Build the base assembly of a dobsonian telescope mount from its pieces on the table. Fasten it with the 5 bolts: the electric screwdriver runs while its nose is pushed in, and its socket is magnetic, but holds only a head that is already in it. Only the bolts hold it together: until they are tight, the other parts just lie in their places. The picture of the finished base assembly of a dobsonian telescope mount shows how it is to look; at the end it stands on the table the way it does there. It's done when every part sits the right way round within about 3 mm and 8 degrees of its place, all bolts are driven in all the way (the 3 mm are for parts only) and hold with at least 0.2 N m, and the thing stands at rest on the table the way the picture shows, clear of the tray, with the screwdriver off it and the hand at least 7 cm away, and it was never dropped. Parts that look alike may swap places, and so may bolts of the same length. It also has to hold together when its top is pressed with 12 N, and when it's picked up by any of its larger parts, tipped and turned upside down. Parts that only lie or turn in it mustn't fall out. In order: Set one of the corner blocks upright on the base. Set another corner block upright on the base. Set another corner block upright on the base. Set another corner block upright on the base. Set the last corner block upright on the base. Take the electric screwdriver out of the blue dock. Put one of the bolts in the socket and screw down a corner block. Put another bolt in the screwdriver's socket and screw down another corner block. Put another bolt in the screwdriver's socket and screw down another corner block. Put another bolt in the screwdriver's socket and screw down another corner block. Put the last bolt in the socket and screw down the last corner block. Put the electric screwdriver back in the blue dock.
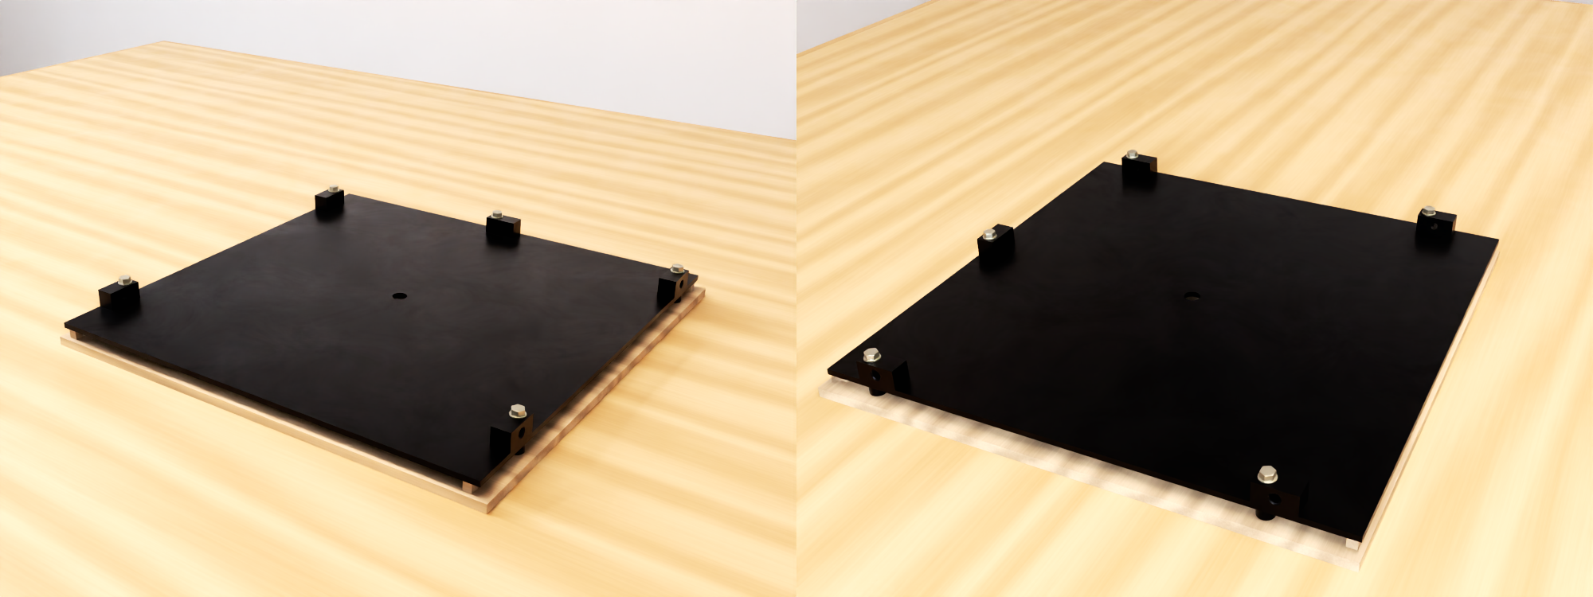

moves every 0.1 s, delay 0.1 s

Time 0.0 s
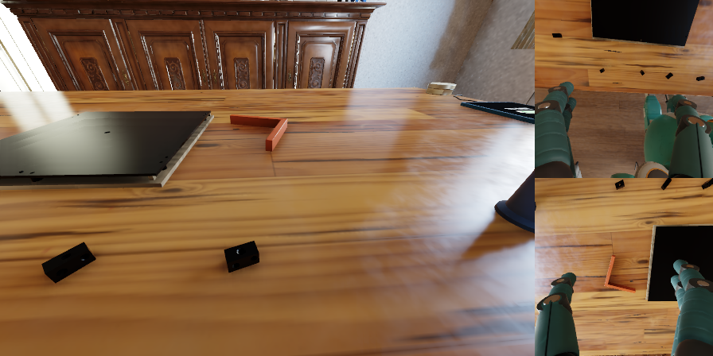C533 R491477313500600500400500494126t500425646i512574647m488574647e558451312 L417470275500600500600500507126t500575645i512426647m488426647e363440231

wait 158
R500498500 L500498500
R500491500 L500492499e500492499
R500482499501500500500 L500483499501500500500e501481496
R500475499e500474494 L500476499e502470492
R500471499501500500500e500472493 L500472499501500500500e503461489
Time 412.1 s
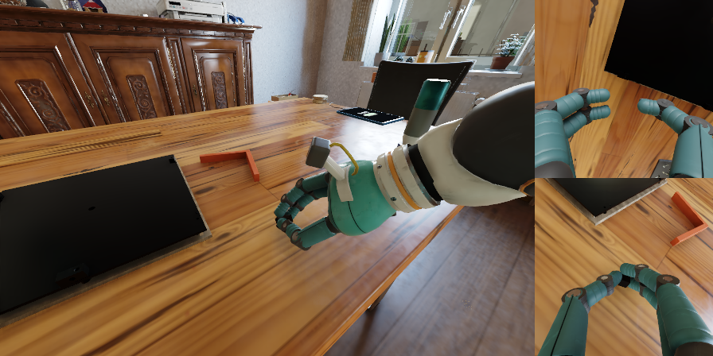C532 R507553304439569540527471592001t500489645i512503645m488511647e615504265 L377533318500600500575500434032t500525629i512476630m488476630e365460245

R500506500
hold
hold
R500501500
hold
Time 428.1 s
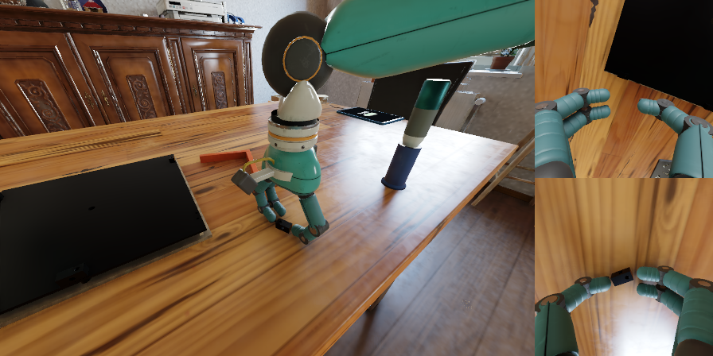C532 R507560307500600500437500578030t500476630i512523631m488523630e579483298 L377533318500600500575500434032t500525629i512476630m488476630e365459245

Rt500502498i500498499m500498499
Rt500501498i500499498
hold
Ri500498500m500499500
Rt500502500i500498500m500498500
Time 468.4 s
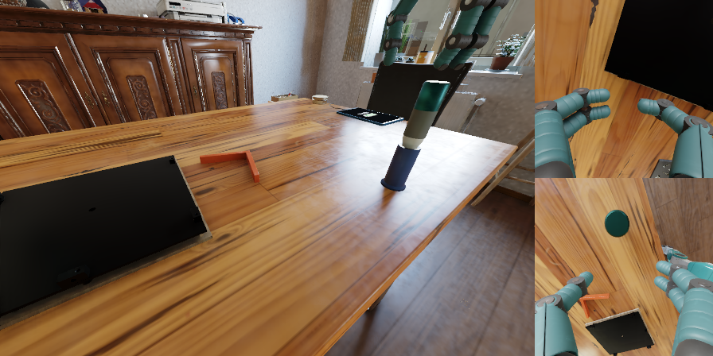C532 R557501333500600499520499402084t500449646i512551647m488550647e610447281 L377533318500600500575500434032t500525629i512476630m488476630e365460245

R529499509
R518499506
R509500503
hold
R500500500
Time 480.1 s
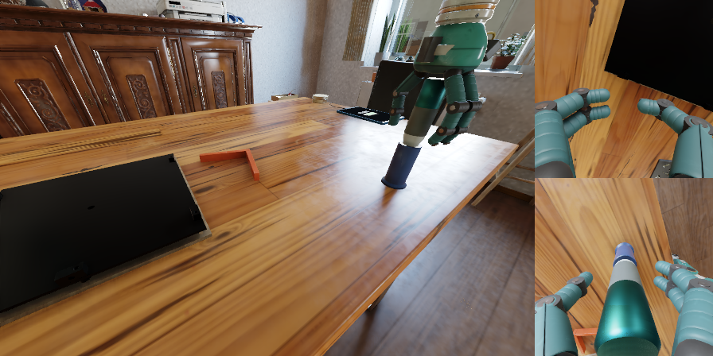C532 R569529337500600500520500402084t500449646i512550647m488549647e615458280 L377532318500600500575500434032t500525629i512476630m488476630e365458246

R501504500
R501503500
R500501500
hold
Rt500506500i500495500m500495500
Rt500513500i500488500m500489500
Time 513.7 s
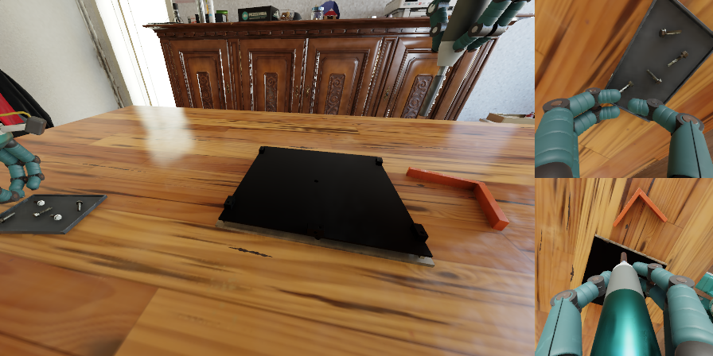C533 R572493336500600500522500402024t500478645i512519646m488519646e617442277 L391551318500600500545500411008t500513629i512488630m488488631e374468250

L501511500
L500507500501499500500
Ri500481493 L500504500
L500502500
hold
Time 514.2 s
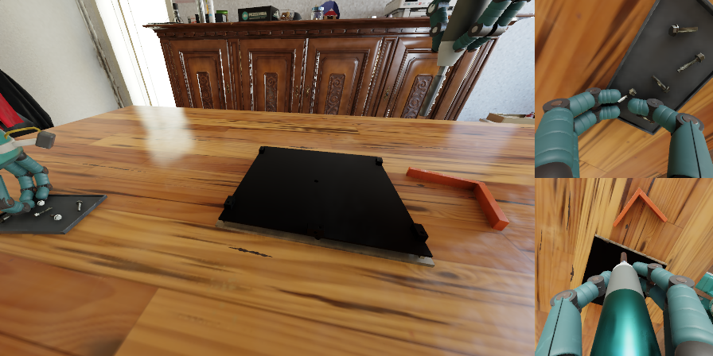C533 R572493336500600500522500402024t500478645i512519646m488519646e617442277 L391558318500600500546500411008t500513629i512488630m488488631e374471251

Li500499501
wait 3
Li500498502
hold
Lt500497500i500501502m500502500
Lt500495500i500504501m500505500
Li500504500
Lt500496500i500505500m500505500
Lt500496500i500505500m500505500
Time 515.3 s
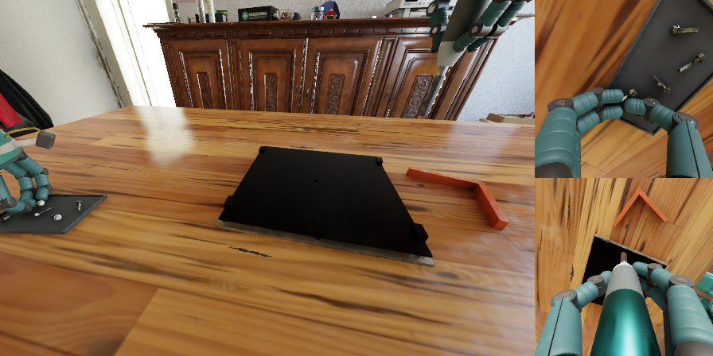C533 R572493336500600500522500402024t500478645i512519646m488519646e617442277 L391558318500600501546501411000t500509629i512492630m488492631e374471251

Lt500496500
Lt500499499i500501500m500502499
Lt500498498i500502498m500502498
hold
Lm500502499
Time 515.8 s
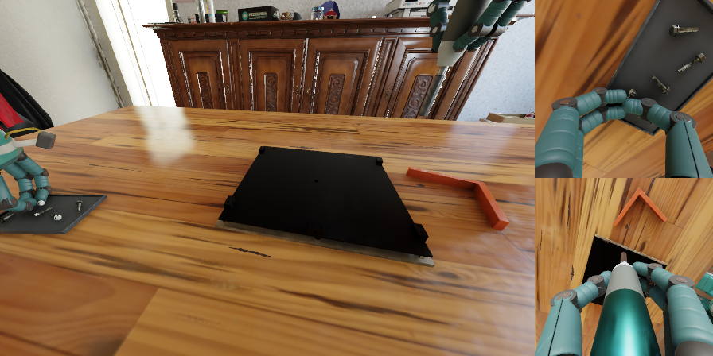C533 R572493336500600500522500402024t500478645i512519646m488519646e617442277 L391558318500600500546500411000t500507629i512495630m488496630e374471251

Li500502499
Lt500498499
hold
hold
hold
hold
Rt500524490
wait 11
Li500503499
hold
hold
hold
hold
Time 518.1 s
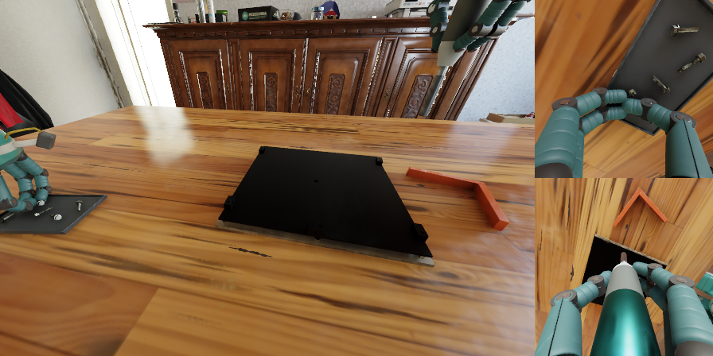C533 R572493336500600500522500402024t500478645i512519646m488519646e617442277 L391558318500600500546500411000t500507629i512495630m488497630e374471251

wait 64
L500499500
L500497500
L500492500
L501488499500500499500
L505484498499500497500
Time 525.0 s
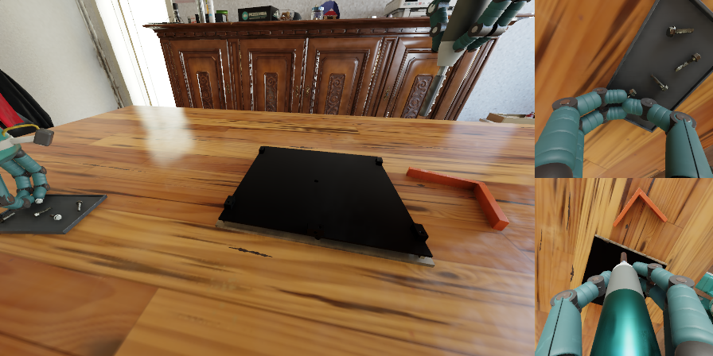C533 R572493336500600500522500402024t500478645i512519646m488519646e617442277 L392556318500600500546500411000t500507629i512495630m488497630e374471250

R499499499 L512483497498500494500
R495498497500502501500 L522484496497500490500
R490496493500505502500 L531487494496499486500i500503498
R481493487501508503500 L539490491495499481500
R472490482501511504500 L544492489494499479500
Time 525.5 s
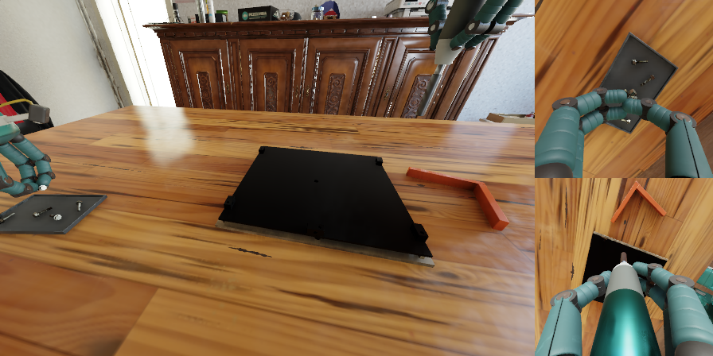C533 R568492333498600500517500401024t500478645i512519646m488519646e617442277 L403547315518598495546487412000t500507629i512495630m488497630e373468249

R464489478500514505500 L546493489494498478500e501507501
R459488474500516506500 L548494490494498477500
R459489473500517507500e496492501 L547494490493499478500
R459490472499517507500 L547493489493499478500
R458492472498517508500 L547493489494499477500
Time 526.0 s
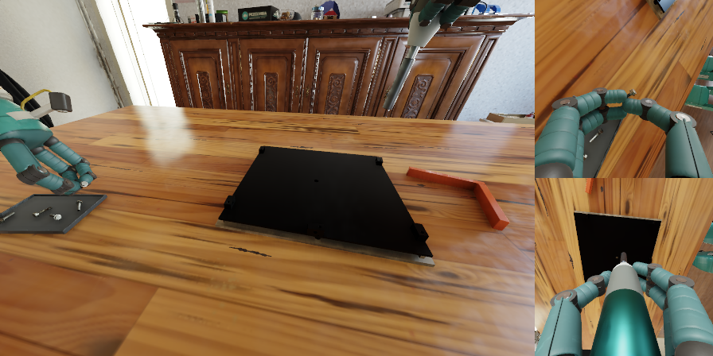C533 R548486320488599503488502401024t500478645i512519646m488519646e616439277 L430543310556581486537460416000t500507629i512495630m488497630e374473250

R459495473498517508500 L546494489494499478500
R458497474498517507500e489494508 L546494489493499478500
R457498473498518507500 L548494489493499478500e509526502
R458499473497517508500 L547495489493499478500
R459499475497516508500 L547493490493499478500
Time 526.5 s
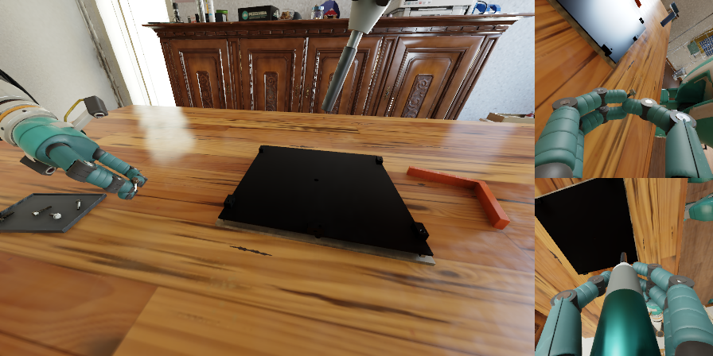C533 R524484305476597506457495410024t500478645i512519646m488519646e610436281 L457538304584549479517438423000t500506629i512495630m488497630e378486251

R463504477496515507500 L548496489493499478500
R466505480497513506500 L547494490494499479500
R473508485497509505500 L542493491494499482500e519528501
R480512491498506503500 L535492492495500485500
R486515498 L527492494497500490500
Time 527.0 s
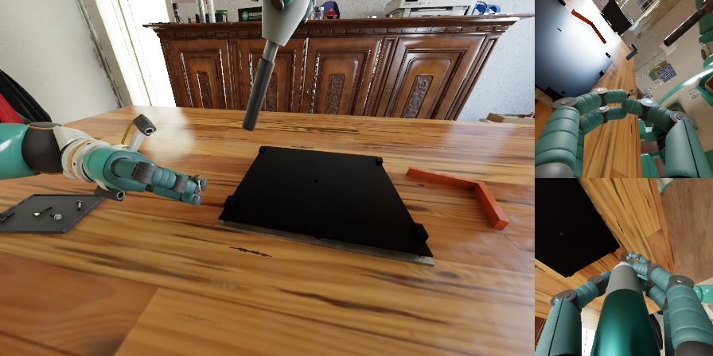C533 R505488295467594507439485423024t500478645i512519646m488519646e600435288 L482534298596512476492427432000t500506629i512495630m488497630e387504252

R490516501 L519494495498500494500
R492513502 L511495497
R494511501 L505496498
R495508501
R497505501
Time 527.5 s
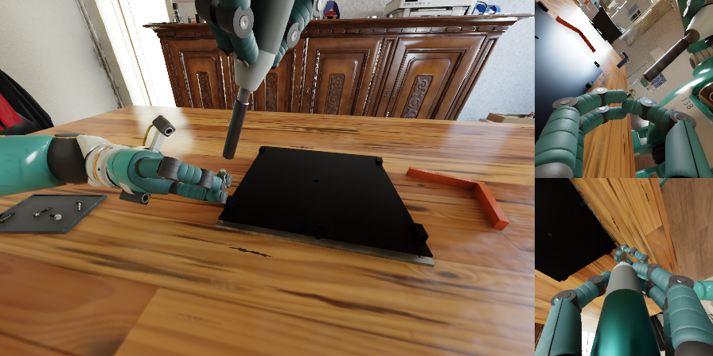C533 R500496295467594507438484424024t500478645i512519646m488519646e595439291 L490531296597503476486427433000t500506629i512495630m488497630e392509252

hold
hold
R500499499
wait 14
Lt500498500
hold
hold
